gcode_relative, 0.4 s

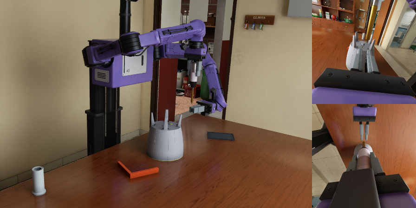R 497 24 376, 0 0 -100, 100 2 0, 36. L 501 37 188, -18 -98 -1, -98 18 0, 12. Base. Camera 1288 -1297 619, -59 77 -26, 79 62 4

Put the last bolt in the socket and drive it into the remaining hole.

T1 G91 G1 X-30.2 Y-72.6 Z-2.4 A0.0 B0.0 C0.0 S24.9
T2 G91 G1 X6.3 Y-40.6 Z11.8 A12.9 B-2.2 C-3.7 S7.5
